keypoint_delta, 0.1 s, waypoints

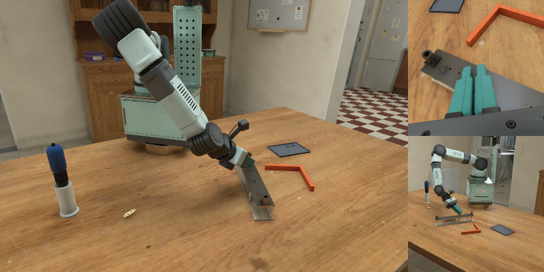R 149 396 707, 63 57 52, 63 0 -77, 6. Camera 472, 1 40 92, 100 -2 0

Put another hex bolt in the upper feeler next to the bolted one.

R500502501505500496497500505
